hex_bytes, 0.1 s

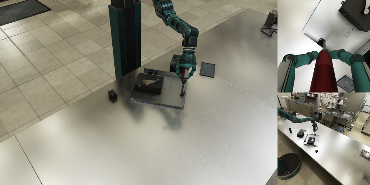R 253 778 927, 1 100 -1, 12 1 99, 28, tips 0 -22 152, 21 12 151, -19 11 152. Base. Camera 932, 0 69 72, 100 0 0

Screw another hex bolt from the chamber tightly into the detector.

8007FD825800800800E8C800800800800800800800800800800800800
